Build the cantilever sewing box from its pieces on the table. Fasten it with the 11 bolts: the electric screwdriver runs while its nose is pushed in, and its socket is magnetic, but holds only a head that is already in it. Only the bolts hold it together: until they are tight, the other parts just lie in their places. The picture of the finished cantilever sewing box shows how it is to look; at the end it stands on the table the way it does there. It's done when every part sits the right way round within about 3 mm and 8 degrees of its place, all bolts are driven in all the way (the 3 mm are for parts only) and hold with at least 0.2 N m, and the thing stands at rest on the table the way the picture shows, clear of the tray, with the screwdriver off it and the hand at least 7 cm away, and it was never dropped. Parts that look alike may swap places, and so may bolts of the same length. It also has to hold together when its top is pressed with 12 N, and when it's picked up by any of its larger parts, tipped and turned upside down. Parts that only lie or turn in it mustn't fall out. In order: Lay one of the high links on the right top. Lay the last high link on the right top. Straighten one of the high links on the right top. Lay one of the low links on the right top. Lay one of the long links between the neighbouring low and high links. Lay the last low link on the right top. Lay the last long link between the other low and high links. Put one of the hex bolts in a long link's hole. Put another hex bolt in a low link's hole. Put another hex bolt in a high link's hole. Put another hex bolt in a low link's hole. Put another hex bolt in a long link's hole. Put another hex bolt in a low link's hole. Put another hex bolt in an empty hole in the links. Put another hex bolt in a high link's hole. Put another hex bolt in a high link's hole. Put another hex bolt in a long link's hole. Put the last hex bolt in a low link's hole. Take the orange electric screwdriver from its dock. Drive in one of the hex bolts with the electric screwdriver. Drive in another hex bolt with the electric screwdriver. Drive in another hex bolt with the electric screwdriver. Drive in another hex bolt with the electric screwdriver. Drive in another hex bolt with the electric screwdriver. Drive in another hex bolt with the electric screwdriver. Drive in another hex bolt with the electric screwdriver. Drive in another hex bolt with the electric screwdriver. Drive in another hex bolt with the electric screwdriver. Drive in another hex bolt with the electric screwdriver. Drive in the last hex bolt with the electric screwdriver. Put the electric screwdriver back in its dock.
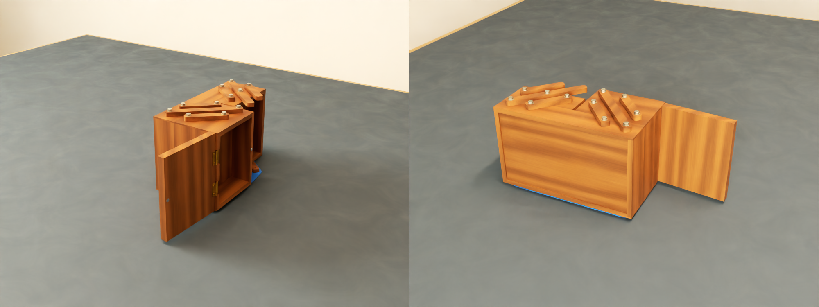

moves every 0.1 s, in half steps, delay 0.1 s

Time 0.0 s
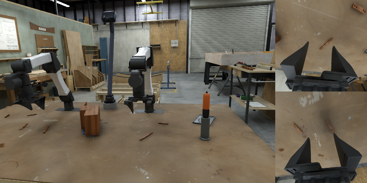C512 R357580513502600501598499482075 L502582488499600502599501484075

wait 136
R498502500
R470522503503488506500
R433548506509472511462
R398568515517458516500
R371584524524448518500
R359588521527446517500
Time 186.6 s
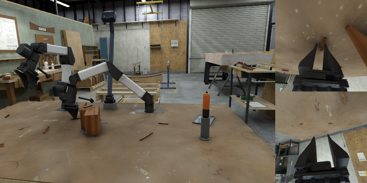C512 R340550525473579446592504460040 L401605540481598496536503407023

hold
hold
hold
hold
hold
hold
hold
hold
hold
hold
hold
hold
hold
hold
hold
hold
hold
hold
hold
hold
hold
hold
hold
R494498503502506500500
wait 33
L496474496497500506500
L494466495497500508500
L494460497497500510500
L492456497
L500444500499504508500
R496500504502504500500 L510432505504508504500
R522514500506476505500 L522414502506512501500
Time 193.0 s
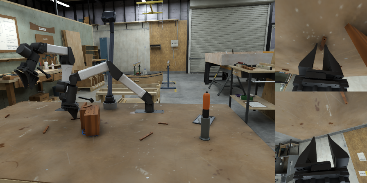C512 R340550525473579446592504460040 L402604540481598496536503407023

R556532499509438509488 L532394497510514501500
R589562514519404510500 L531368491509518507500
R615588537531380507500 L532346481508522517516
R620598543536368503500 L533338469506522527500
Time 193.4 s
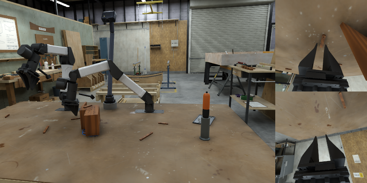C512 R349557526486583447599508487028 L404594539482598501531506405036

R615600539534364501500 L538340459503524534500
R609596538530360499500 L555354447503524536500
R607590538526358496500 L576372437501522536500
R605584536519358492500 L599404431501518532500
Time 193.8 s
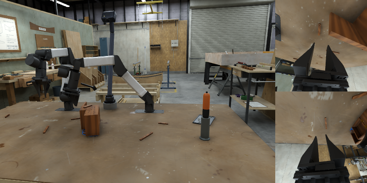C512 R363569531513590459590507544028 L410574532468595503523511403039

R607576536513358487500 L609430426499516530500
R609572536506358482500 L612452422497514532500
R613568537500360478500 L608468420493512533500
R618570527490360473500 L610482416489510535500
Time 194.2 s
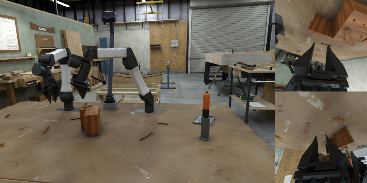C512 R377578534535591478549501587028 L428567521459591504521514403039

R623572517483362466500 L612492416485506535500
R623576515479372464500 L616500418485502535500
R619580519479386462500 L620506423483498531500
R602582522483406464500 L624500423483494529500
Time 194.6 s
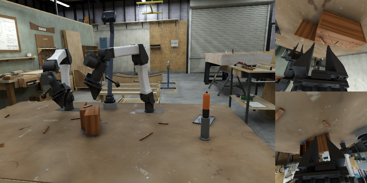C512 R390587537551586499501501600028 L445569511451587500523513404039

R582584524489426469500 L626492423484490525500
R556578521494448475500 L623474425482486522500
R535570517498466482500 L617456429480484518500
R517556512499480486500 L604448437480484516500
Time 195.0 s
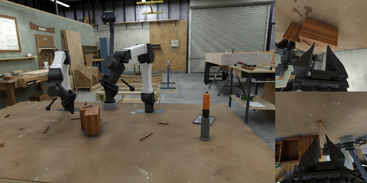C512 R400600542558579517468504595028 L467569497444582488535510407039

R507544507501490490500 L589448446483484510500
R504532504503496492500 L566462458489488507500
R502526504 L543476466495492506500
R501522506505500494500 L522484476
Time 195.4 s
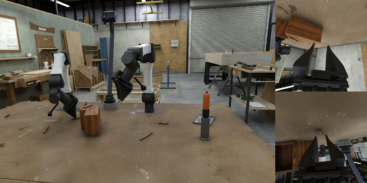C512 R400605543559578520464503593028 L480564489444580477544506411039

R501520506507500495500
R503518506 L501500494504504504500
R504516504507500495500
hold
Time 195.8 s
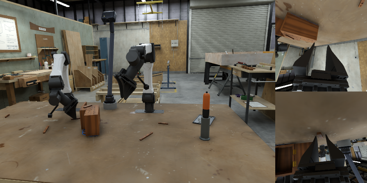C512 R400606543560577521465502594028 L481564488443579477545506411039

R504514504
L498496496500502502500
R504514504504498498500
L498496496
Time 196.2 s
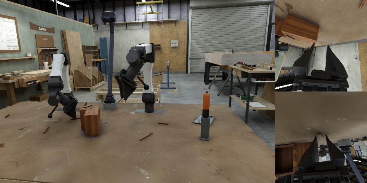C512 R400606544561577521465502594028 L481564488443579478545507411039

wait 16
R502510502
R502500498500500500500
R502494496496500500473
R502492496
hold
hold
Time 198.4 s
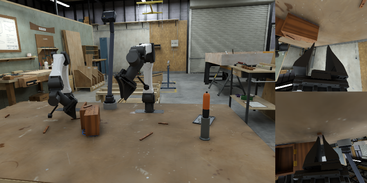C512 R400606544561577521465502594010 L481564488443579478545507411039

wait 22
R501488494494500499500
R501480490490500499500
R501476488488500499500
R501470490
R498466498496502504500
R495458508505506509500
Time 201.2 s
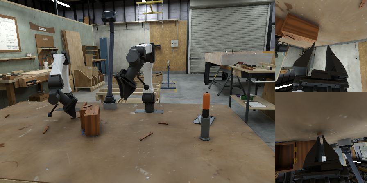C512 R400603543561577518465505594010 L481564488443579478545507411039

R492442517513514513500
R491422515516522520500
R496396502512530521500
R502378482508536523500
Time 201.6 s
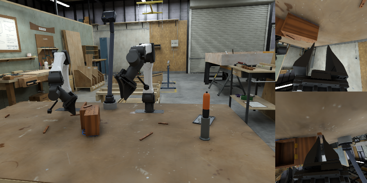C512 R400596543558579518470500595010 L481564488443579478545507411039

R516372455504544522500
R529374430502550520500
R545380404497556516500
R559390381493562509500
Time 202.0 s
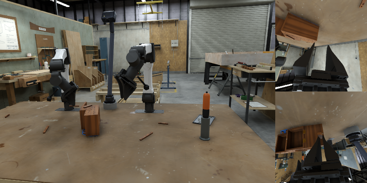C512 R406574531555583502489505599010 L481564488443579477545507411039

R571410368494568503500
R577426361494572495500
R584438351493574489500
R591448344490576481500
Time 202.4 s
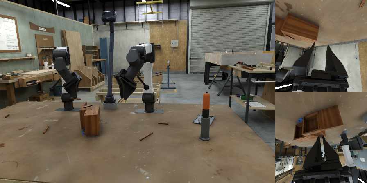C512 R416563513555582484516509598010 L481564488443579477545507411039

R595466340488574475500
R597484340489570471500
R595504346491562471500
R590522356492552473500
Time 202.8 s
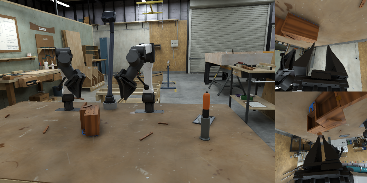C512 R427561496556576467540509591010 L481564488443579477545507411039

R575548384496542480500
R556568417501532486500
R539572451503524490500
R525560472503516494500
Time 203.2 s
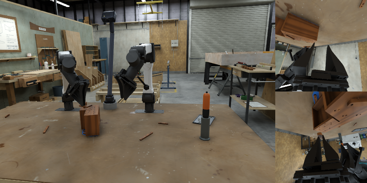C512 R435569483556572458555506583010 L481564488443579477545507411039

R513530489499512494500
R508504497495508493500
R506494501
R504488502
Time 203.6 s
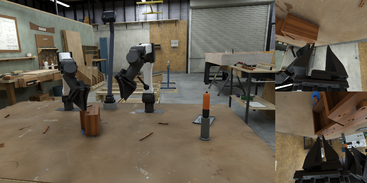C512 R436573482555572458557504582010 L481564488443579477545507411039

hold
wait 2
R504476500494502497500
hold
hold
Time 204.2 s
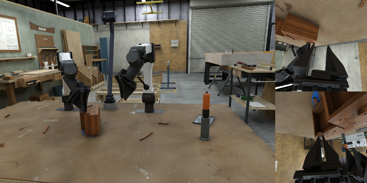C512 R436574482556571457558504582010 L481564488443579477545507411039

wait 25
R502474500
R500466502492502497500
R498456502492500495500
R498454502490500495500
hold
R500454504492500495500
R502460504494502495500
R502488502500502498500
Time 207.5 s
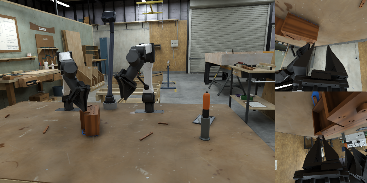C512 R436572482556570456558504581010 L481564488443579477545507411039

R500516500506502501500
R500528498508502501500
R500530498
R502532498508502503500
R502534498508500503500
R498536496507500507500
R495538493505500509500
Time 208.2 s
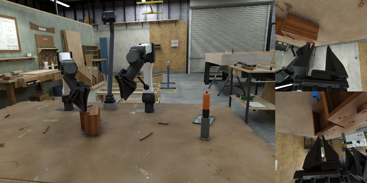C512 R436574482556571457558504582010 L481564488443579477545507411039

R498532496503498506500
R504530498504496502500
R508528501506498501500
R510528501508500497500
R505528494506506501500
R495528487504510504500
R492528483499508506500
R492528479497504510500
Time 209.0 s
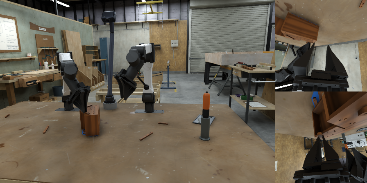C512 R436574482556571457558503581010 L481564488443579477545507411039

R501526484497498506500
R513524491498492498500
R517522494501494494500
R519524494505496492500
R504538504510502501500
R485558515519504512500
R480568522521502514500
R481572526523500514500
R486562523519498512500
R491550515515500509500
R491546513513500509500
hold
R491546511
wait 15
R491546511513500509514
R491546511513500509511
hold
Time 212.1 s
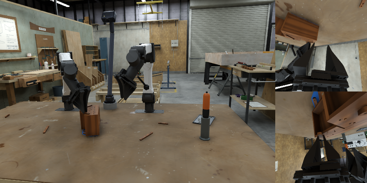C512 R436575482555571457558503581021 L481564488443579477545507411039

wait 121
R493518511508500505500
R495476508496500498500
R497456506492500495500
R499452508490500495500
R497446514492500497500 L484508504506496499500
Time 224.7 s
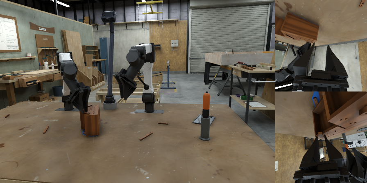C512 R436573482556571456558504581021 L481564488443579477545507411039

R492438525498500498500 L463520513514484495487
R475440530502504502500 L432522522521474492500
R453448532506512505500 L397520531525466490500
R428442536500520502500 L376516537527458490500
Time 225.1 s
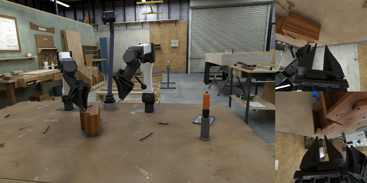C512 R433570485555572457559503581021 L472565493446582481549512413026

R404434541492528499519 L366512538527450490500
R373444567494534499500 L362502537523444492500
R353468595504538504500 L360498537516440496500
R349486606508540505500 L356498537512442499500
